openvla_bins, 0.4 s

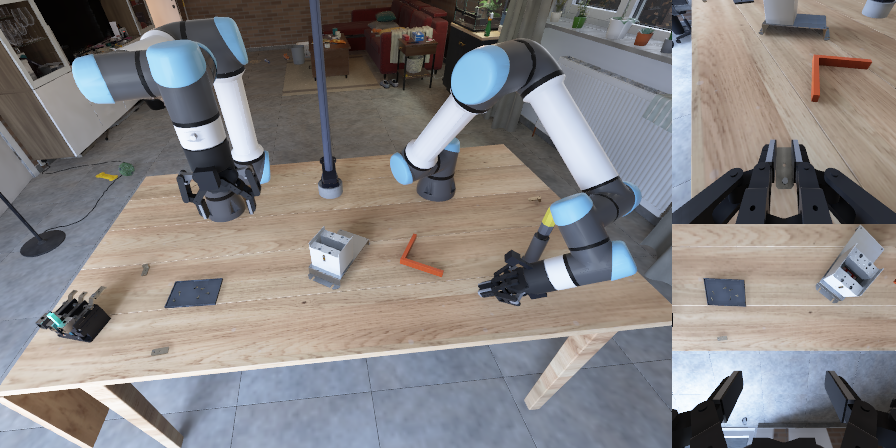R -218 -29 649, 6 77 64, 99 -10 2, 85. L 405 171 851, -68 35 64, 34 -63 70, 16. Camera 760, -6 -76 -65

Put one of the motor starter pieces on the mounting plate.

128 128 128 128 128 128 254 127 127 126 128 128 128 1
